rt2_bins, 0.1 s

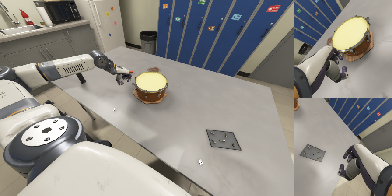R 471 -338 263, 1 -1 -100, 97 26 1, 11, tips 17 29 107, 17 66 108, 7 43 74, -10 40 66, -21 39 60. L 478 444 135, 0 1 -100, -95 30 0, 14, tips 18 -27 107, 18 -67 108, 6 -44 74, -10 -40 66, -21 -39 59. Base. Head 32 48. Camera 117 42 557, 57 36 -74, 54 -84 0

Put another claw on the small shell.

0 128 128 128 128 128 128 226 128 128 128 128 128 128 128 128 128 128 128 128 128 128 128 110 127 126 129 129 110 218 128 128 128 128 128 128 128 128 128 128 128 128 128 128 128 128 128 128 128 128
